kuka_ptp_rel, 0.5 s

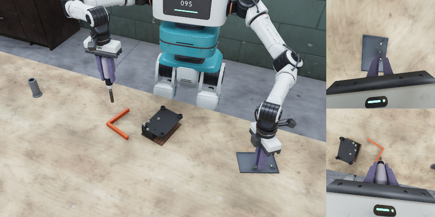R joints 90 47 -76 99 -88 104 54, 469 -233 237, -1 0 -100, -3 -100 0, 30. L joints 54 42 -51 66 -125 90 136, 556 405 29, 4 10 -99, 85 52 9, 14. Torso joints 357. Base. Camera 1271 244 918, -70 -22 -68, -29 96 -1

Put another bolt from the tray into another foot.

R: PTP_REL {A1 0.02, A2 -0.02, A3 0.00, A4 0.03, A5 0.01, A6 0.02, A7 0.05}
R: GRIP(0.4)
L: PTP_REL {A1 -0.81, A2 -0.19, A3 -0.20, A4 -0.68, A5 -0.21, A6 -1.28, A7 -0.22}
